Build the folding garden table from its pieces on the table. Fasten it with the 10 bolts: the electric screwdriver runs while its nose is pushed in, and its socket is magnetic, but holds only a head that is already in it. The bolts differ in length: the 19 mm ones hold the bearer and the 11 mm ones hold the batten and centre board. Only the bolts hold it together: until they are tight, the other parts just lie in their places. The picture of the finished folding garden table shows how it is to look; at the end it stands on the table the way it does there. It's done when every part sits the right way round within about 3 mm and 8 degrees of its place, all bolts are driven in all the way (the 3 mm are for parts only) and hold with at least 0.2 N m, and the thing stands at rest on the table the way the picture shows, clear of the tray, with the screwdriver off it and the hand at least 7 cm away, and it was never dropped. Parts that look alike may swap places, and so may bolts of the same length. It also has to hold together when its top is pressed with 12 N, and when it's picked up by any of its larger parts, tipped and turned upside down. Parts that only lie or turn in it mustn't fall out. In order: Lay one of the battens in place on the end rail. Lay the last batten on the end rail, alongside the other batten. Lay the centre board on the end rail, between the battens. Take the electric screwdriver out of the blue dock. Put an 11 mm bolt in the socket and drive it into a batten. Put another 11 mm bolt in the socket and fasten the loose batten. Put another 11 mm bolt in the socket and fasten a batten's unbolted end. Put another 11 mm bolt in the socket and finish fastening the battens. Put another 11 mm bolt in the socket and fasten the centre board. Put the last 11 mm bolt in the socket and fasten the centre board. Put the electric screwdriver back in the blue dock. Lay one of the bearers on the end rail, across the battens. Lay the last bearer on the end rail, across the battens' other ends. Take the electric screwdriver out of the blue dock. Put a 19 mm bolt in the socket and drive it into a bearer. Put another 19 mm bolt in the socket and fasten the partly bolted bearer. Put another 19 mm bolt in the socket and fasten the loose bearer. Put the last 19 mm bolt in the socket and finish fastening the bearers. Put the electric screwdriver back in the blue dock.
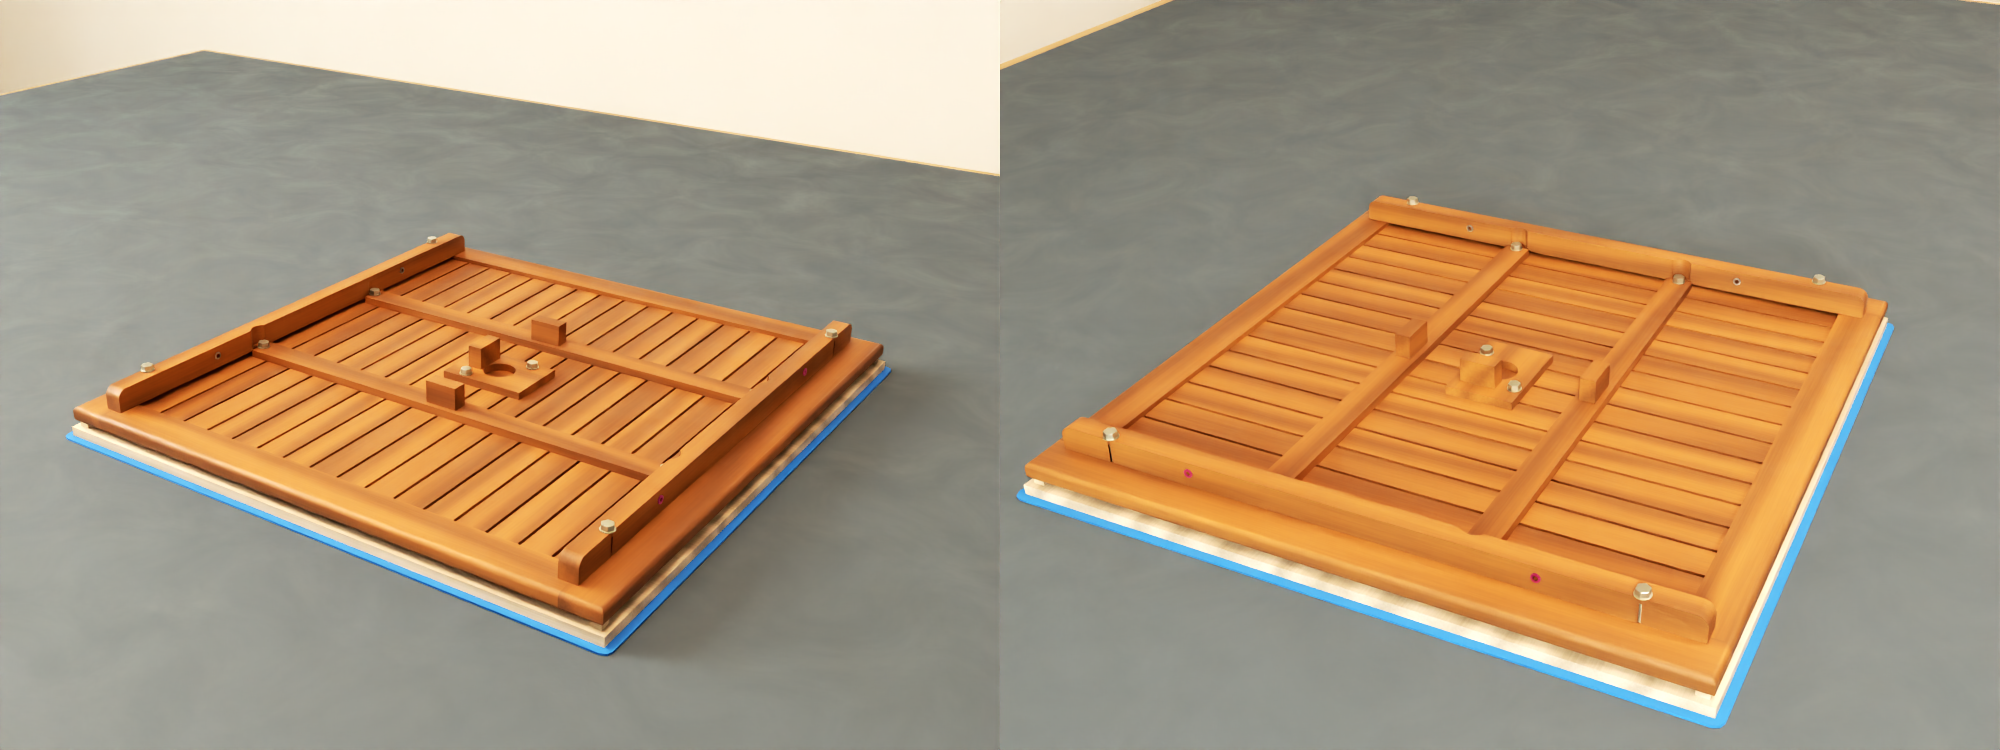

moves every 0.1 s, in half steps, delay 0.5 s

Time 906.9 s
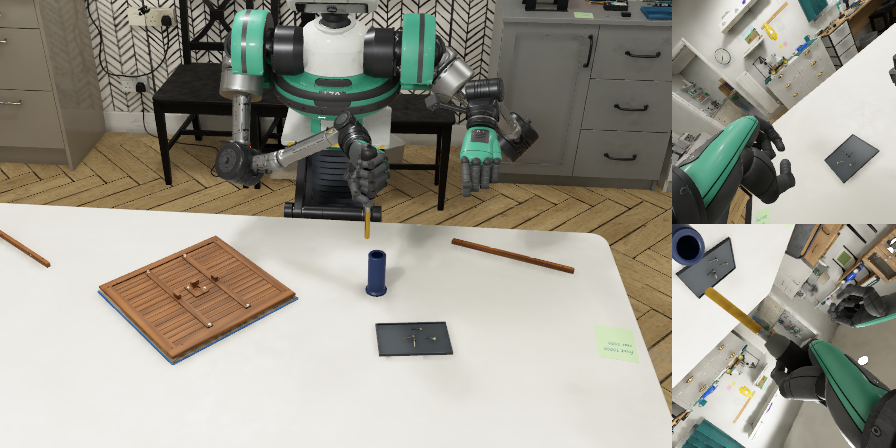C532 R510684573455506411589509456000t535564603i520538569m506535569r491531565l479530563e442712659 L562684569495596473518527594004t517467607i518439608m506457574r490460566l479461559e604696662

hold
Rm500507488
Rr499511489
Rt498503498
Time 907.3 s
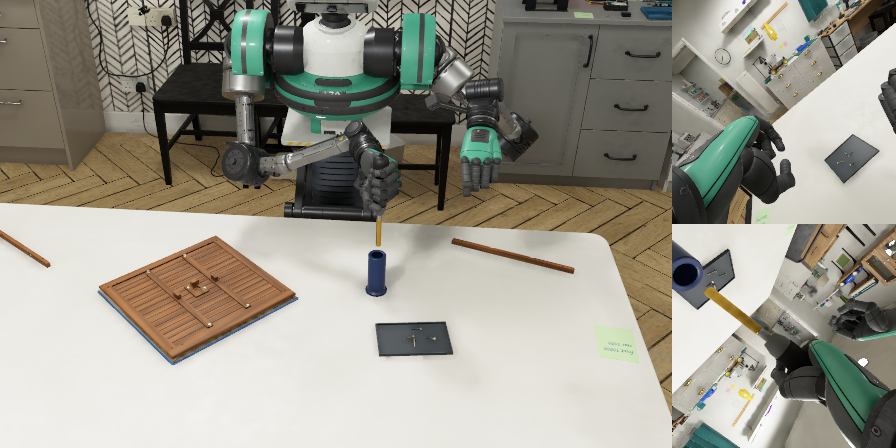C532 R514689573456506411589509456000t535564602i520538569m506535569r491531565l479530563e444713660 L562684569495596473518527594004t517467607i518439608m506457574r490460566l479461559e605696662

hold
hold
Rt498504499r498511490
hold
Ri499506487
hold
Rt498504497m500508488
Ri500506487l499511484
hold
Rt499504497r499511490
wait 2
Rt498504497
R499500502
R499506502e491498499
R498514503
R499524502
R501536503
R501546503
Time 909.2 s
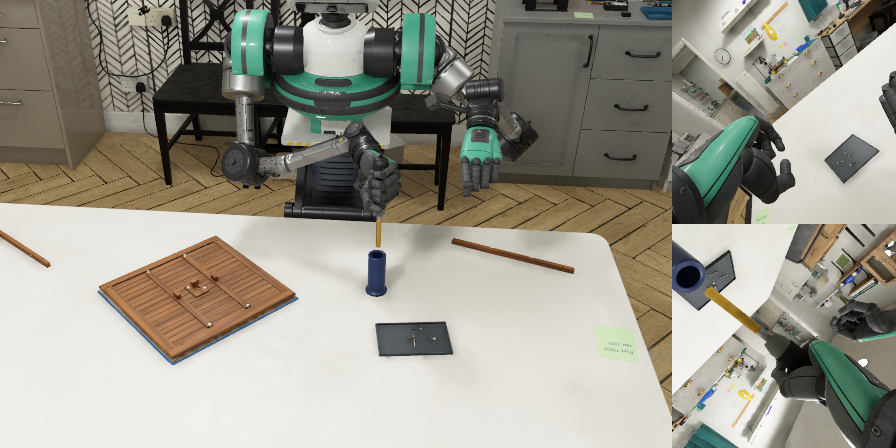C532 R514690573456506411590509456000t534565602i520538569m505535569r491531565l478529563e444714660 L562684569495596473518527594004t517467607i518439608m506457574r490460566l479461559e605696662

R499554502
R496558502l500512484
R498556503
R501552503i501506487
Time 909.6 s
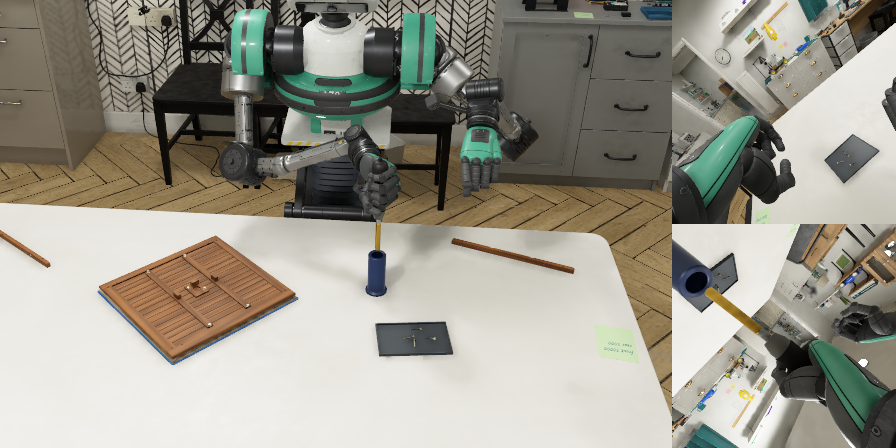C532 R514693573456506410590509456000t534565601i520538569m505535569r491531565l478529563e443714661 L562684569495596473518527594004t517467607i518439608m506457574r490460566l479461559e604696662

R502544501
R500534500
R500522500t499501500
R500516500i500506487
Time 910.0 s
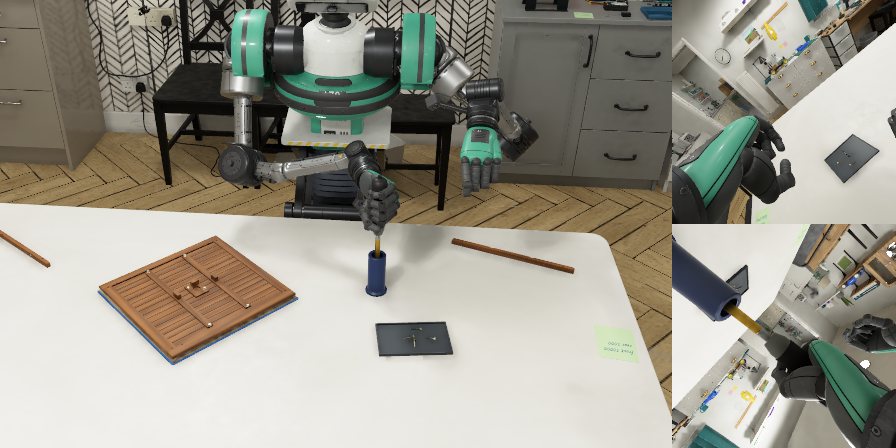C532 R514703573456506411589509456000t534565601i520538569m505535569r491531565l478530563e441717664 L562684569495596473518527594004t517467607i518439608m506457574r490460566l479461559e604696662

R500512500t500501500
R502510501t500501499
R499508502
Rt499502499
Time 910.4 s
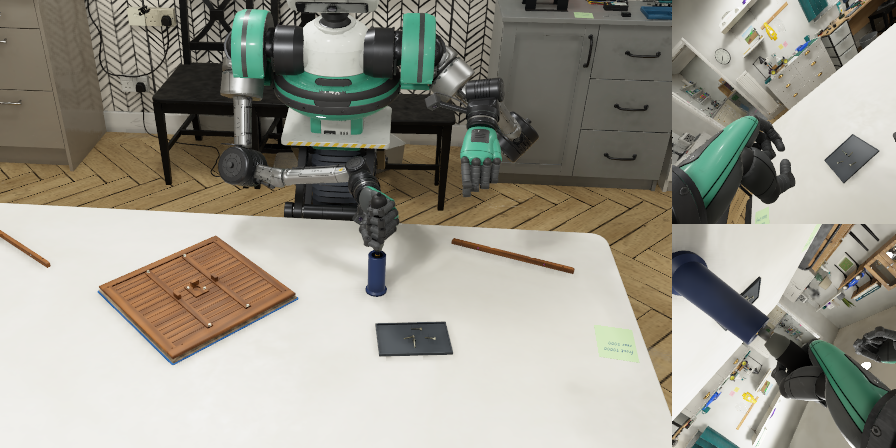C532 R514713574456506410590509456000t534565601i520538569m505535569r491531565l479530563e441719667 L562684569495596473518527594004t517467607i518439608m506457574r490460566l479461559e604696662

hold
R500498500
Rt498503499
Rt498503498r500511490
